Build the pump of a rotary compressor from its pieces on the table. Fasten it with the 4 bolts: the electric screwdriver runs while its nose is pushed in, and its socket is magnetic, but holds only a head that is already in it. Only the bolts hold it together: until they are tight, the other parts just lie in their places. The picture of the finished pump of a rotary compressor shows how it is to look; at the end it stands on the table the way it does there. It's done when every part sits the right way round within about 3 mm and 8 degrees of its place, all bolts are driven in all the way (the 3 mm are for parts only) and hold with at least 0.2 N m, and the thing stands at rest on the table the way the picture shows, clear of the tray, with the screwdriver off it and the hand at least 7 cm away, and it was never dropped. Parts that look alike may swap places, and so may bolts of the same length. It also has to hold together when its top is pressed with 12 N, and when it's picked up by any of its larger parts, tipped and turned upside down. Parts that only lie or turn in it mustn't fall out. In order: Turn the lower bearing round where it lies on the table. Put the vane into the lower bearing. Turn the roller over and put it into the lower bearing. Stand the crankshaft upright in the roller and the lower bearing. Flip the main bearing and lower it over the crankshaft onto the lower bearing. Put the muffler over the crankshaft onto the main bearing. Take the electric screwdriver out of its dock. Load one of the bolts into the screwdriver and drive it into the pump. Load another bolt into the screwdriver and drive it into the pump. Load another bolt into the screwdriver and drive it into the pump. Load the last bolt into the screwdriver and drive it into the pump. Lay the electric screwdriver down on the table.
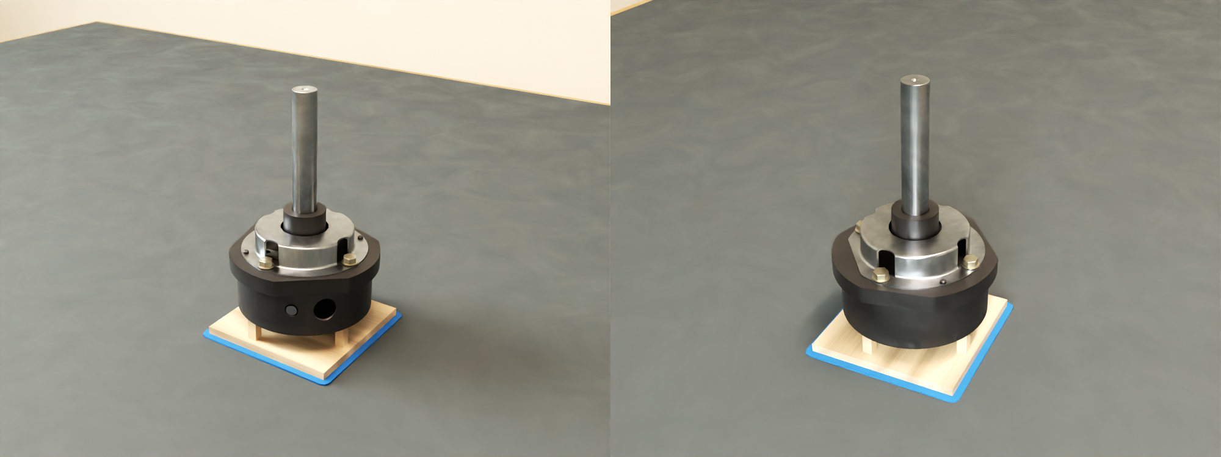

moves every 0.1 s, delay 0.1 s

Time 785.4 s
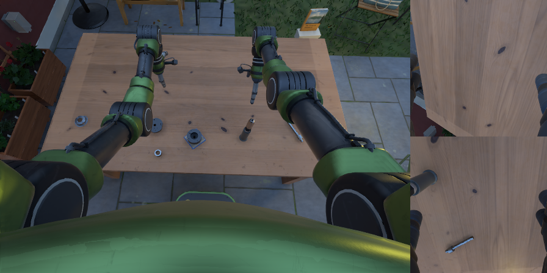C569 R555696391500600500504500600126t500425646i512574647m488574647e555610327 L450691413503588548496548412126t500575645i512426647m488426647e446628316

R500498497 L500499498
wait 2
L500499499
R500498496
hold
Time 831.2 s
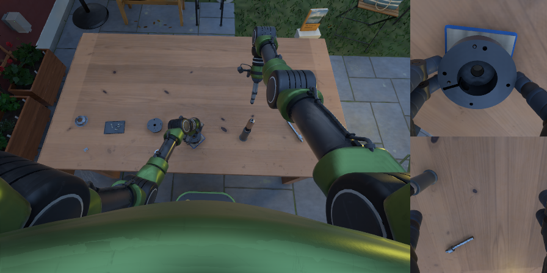C569 R555696391500600500504500600126t500425646i512574647m488574647e555609327 L485747350500600500567500574073t500545645i512454647m488454647e448652264

L500500500501486500500
L500502500501491500500
L500502499
L500503499
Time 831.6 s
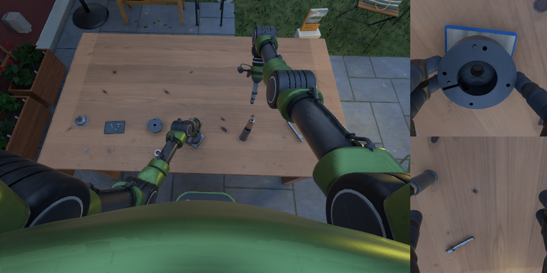C569 R555696391500600500504500600126t500425646i512574647m488574647e555609327 L485749351500600500554499584073t500545645i512454647m488454647e448652264

L500502499
L500501499
hold
hold
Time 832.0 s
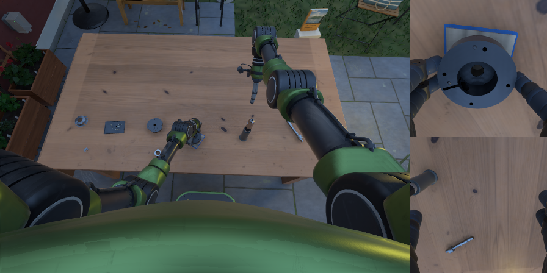C569 R555695388500600500504500600126t500425646i512574647m488574647e555608324 L485749347500600501553499585073t500545645i512454646m488454647e449651261

hold
hold
L500500499500500500500
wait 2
Lt500468494i500526496m500526496
Lt500470495i500525497m500525497
L500502499t500485499i500512500m500512500
Lt500501500i500500501m500500501
Lt500502500i500499500m500499500
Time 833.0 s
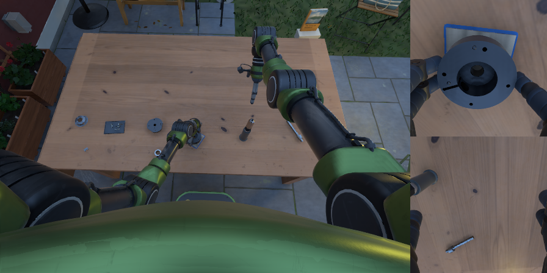C569 R555695388500600500504500600126t500425646i512574647m488574647e555608325 L485749348500600501553500585075t500545645i512453647m488453647e449651261

Lt500501500
Lt500501500i500499500m500499500
Lt500503500i500497500m500497500
Lt500510500i500491500m500491500
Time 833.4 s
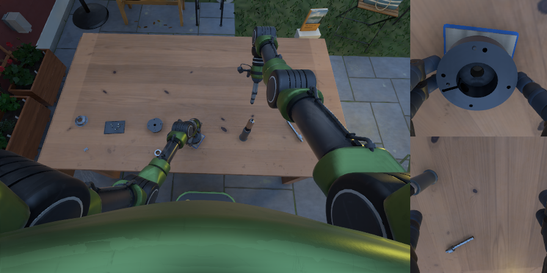C569 R555696391500600500504500600126t500425646i512574647m488574647e555609328 L485750351500600500554500584080t500548645i512451647m488451647e448652265

Lt500509501
Lt500505501i500497500m500496500
hold
L500496499t500504500i500497500m500497500
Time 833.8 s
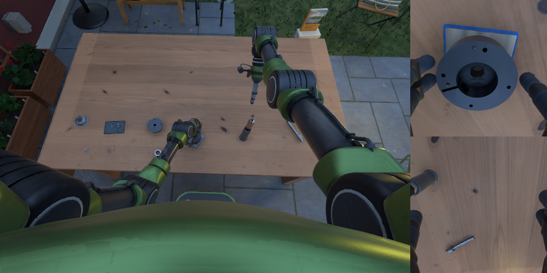C569 R555696391500600500504500600126t500425646i512574647m488574647e555609327 L485750351500600501554500584095t500556646i512444647m488444647e448652265

L500490500t500502500i500499500m500499500
L500480500t500504500i500496500m500497500
L500469500i500498500
L500465499499499499500
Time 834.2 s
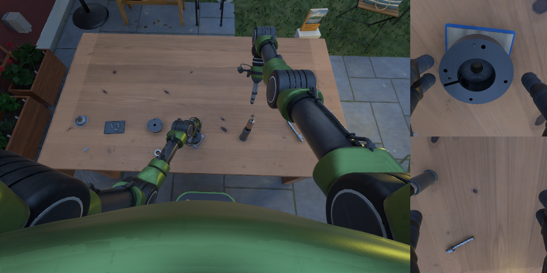C569 R555696391500600500504500600126t500425646i512574647m488574647e555609327 L485745351500600501554499584101t500560646i512442647m488442647e447652262

L500469499
L499479498
hold
hold
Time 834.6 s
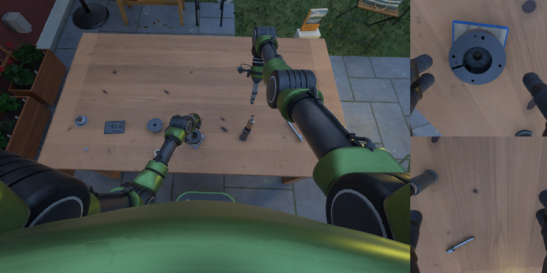C569 R555696391500600500504500600126t500425646i512574647m488574647e555609328 L485737351501600500553500585102t500560646i512441647m488441647e446653259

hold
hold
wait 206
B500501500
B500509500
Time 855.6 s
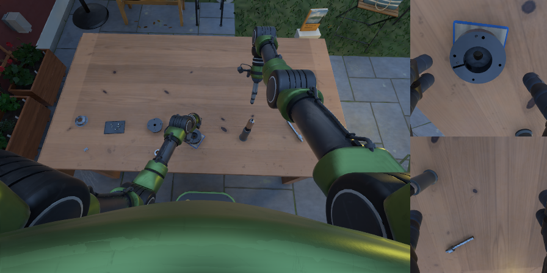C569 R555696391500600500504500600126t500425646i512574647m488574647e555609327 L485737351501600500553500585102t500560646i512441647m488441647e446653259

B500522500
B500535500
B501546500
B501553500
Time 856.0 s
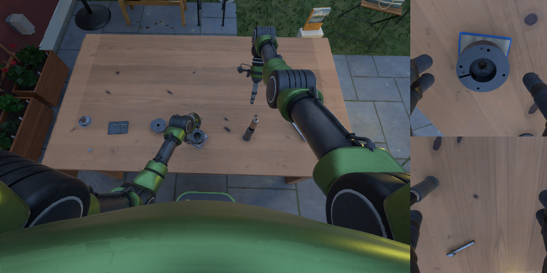C569 R547693389499600500503500600126t500425646i512574647m488574647e543606326 L477733349500600500552500585102t500560646i512441647m488441647e435650257

B501556500
B500555500
B500549500
B500540499
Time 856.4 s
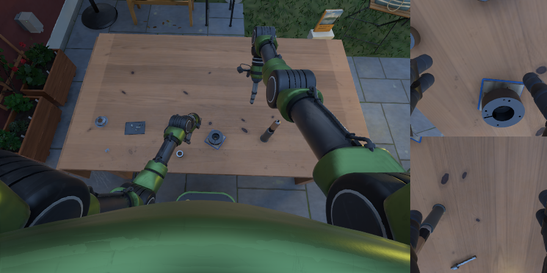C569 R549696389501600500504500600126t500425646i512574647m488574647e547609326 L479737349501600500553500585102t500560646i512441647m488441647e439653257

B500528500
B500513500
hold
hold
